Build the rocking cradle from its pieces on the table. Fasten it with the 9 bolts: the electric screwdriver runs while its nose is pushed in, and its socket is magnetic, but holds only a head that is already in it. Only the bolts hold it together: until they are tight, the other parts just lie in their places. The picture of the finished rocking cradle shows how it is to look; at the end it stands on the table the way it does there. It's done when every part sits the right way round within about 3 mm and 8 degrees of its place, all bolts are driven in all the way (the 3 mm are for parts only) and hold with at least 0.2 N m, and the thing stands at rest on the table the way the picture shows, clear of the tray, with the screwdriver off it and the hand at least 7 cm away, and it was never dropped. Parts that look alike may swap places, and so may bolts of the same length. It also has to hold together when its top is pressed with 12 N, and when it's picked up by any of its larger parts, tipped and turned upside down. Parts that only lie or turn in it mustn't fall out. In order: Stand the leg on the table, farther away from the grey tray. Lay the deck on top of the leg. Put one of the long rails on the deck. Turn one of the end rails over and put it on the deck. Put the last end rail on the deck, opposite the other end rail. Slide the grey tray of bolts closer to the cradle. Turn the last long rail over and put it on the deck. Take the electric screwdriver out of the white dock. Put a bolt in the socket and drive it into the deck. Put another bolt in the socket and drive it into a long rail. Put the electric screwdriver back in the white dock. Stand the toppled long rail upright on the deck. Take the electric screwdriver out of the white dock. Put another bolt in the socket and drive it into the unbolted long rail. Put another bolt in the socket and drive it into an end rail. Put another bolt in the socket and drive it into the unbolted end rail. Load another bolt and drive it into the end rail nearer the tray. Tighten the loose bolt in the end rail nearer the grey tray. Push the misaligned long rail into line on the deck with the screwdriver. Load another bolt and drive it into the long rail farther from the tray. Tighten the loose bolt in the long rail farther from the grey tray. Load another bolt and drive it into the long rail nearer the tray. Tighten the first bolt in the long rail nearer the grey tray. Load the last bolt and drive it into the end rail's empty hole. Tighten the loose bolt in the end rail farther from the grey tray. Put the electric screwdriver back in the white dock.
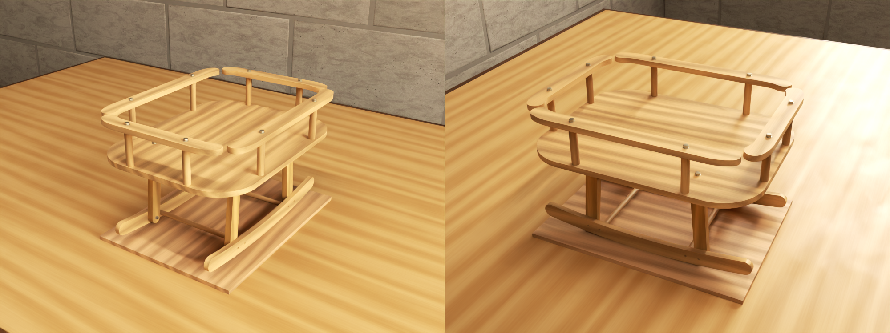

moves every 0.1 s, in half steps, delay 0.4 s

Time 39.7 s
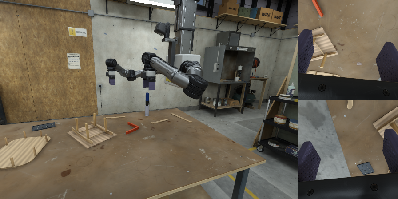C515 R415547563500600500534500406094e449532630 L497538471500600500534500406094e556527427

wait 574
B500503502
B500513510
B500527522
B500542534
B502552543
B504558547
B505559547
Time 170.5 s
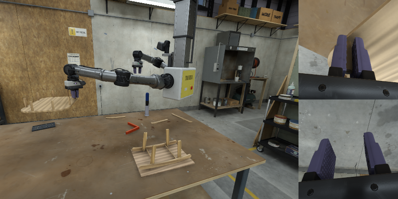C515 R468524608499600500418499442044e523497666 L372557480500600500433500426009e453524477

R500500500e485494514 Le499514496
Re491496508 Le499516499
Re493498507 Le497516503
Re493496507 Le497514503
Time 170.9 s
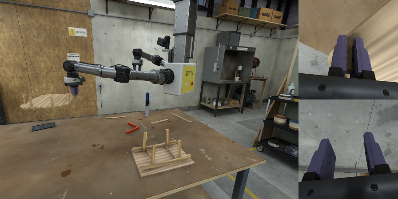C515 R468521607499600500418499442044e521492667 L372553480500600501433501426009e453517477

hold
B499501505
B498502515
B496502526
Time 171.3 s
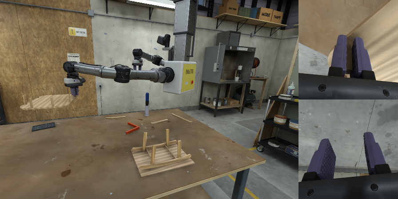C515 R468521607499600500418499442044e520492668 L373554480500600500433500426009e453517476

B494503536
B492505545
B491507554
B490508561
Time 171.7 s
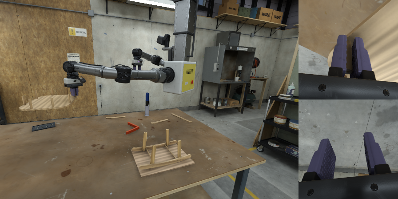C515 R467521605499600500419499441044e519492667 L374554476500600500434500425009e455517473

B489509568
B488510573
B488511577
B489513579
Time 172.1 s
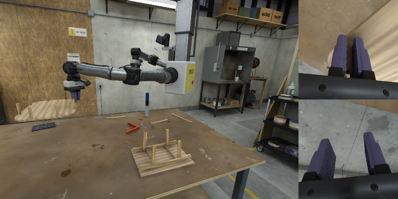C515 R465521585499600500430499429044e508492656 L393554443500600500447500415009e471517456

B489514581
B490514580
B491514578
L499498501499500501500 B492513575
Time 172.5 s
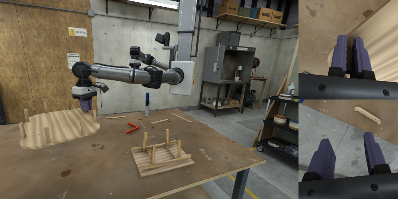C515 R467521555500600500447500415044e494492635 L429554401500600500467500406009e500517431

B494513570
L499498499 B496512564
B496511557
B497510549
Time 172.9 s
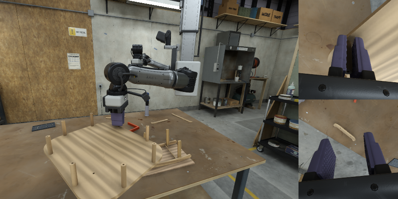C515 R475521523500600500469500405044e483492607 L474554364500600500490500400009e537517410

B498508540
B499506530
B499503519
B499501509
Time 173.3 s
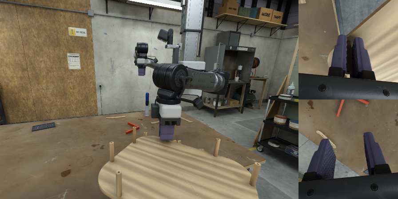C515 R485521500500600500487500401044e477492582 L514553343499600501509501400009e569517400

B500501506
B500503512
B500505523
B499507534
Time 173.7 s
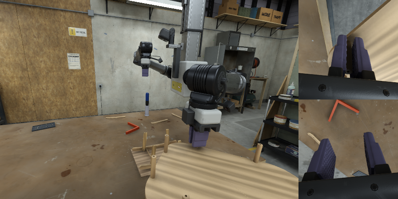C515 R491521491500600500495499400044e476492570 L532553337499600501517501401009e584517398

R503500497 B499508544
B499510552
B499512560
B500514567
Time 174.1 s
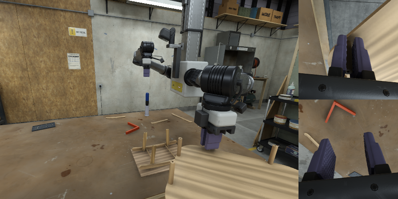C515 R494521485500600499500499400044e475492565 L542554334499600500522501402009e590517397

B501515573
B502516577
B503516579
B503516580
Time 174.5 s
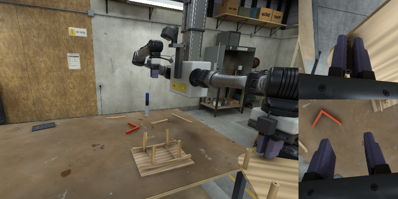C515 R507521468500600500516500401044e476492545 L580554326499600500537501407009e615517397

B504516580
B506516578
B506515576
B506513571
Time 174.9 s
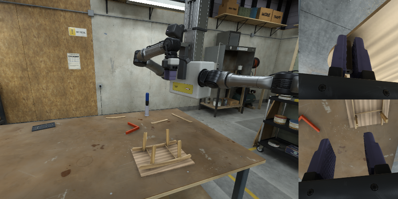C515 R529521447500600500538500408044e481492515 L633554325499600500558501418009e650517402

B507511566
B506510559
B505509551
B505506541
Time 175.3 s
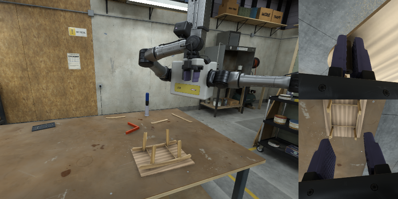C515 R555520430500600499559500419044e492492485 L683553336499600500575501434009e683517415

B504504532
B503503521
B502502511
hold
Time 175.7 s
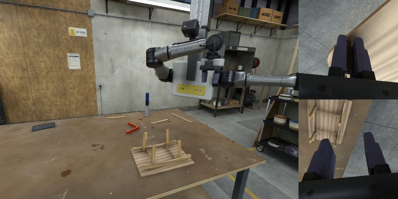C515 R574521422500600500571500430044e504492465 L717553351499600500585501448009e704517430

hold
hold
hold
hold
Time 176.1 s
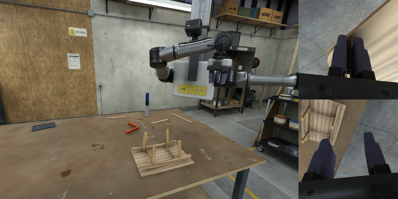C515 R580521420500600499575500434044e509492457 L727554357499600500588501452009e711517437

hold
hold
L501498499499500496500
hold
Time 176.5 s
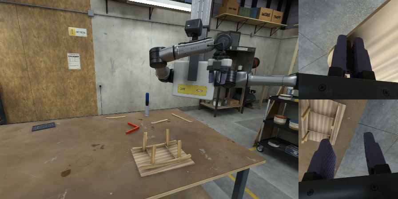C515 R580521420500600499575499434044e509492457 L726554357499600500588501452009e711517436

hold
hold
hold
hold
hold
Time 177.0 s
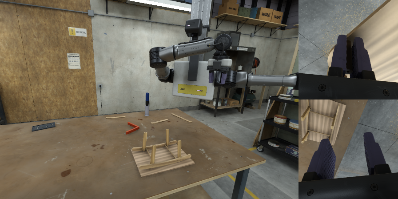C515 R580521420500600499575499434044e509492457 L726554357500600500588500452009e711517436

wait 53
R501494504499500499496 L497492500499502499500
R505480517496500496500 L487482504499510499500
R502462531490502493500 L470474511499518496500
R490446548484502488506 L444472525500526497500
R472438558479502484500 L422474531499528499500
R455442560478504482500 L412480532499528499500
R444450557478504479500 L410482532500526500500
R437458553478504479500 L408484536500524500500
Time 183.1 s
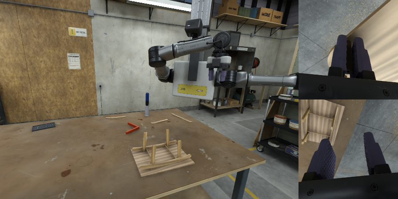C515 R581516424503600496575495434044e506489459 L723551358500600500584500446009e713518438

R429466549478504479500 L406484537499522499500
R423472544477504481500 L405488536500522500500
R416478539477502481500 L402488533500522500500
R414484536478502479500 L401490531499522499500
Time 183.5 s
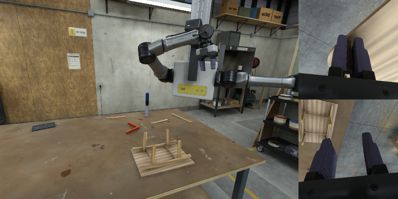C515 R572504436516596479571474435040e490485467 L705546365500600500571500430009e716521443

R411490533480502481500 L401494531499522499500
R411494533480504481500 L404498537500522500500
R411500530480504481500 L405500539500520500500
R408506527478502479500 L405500536499520499500
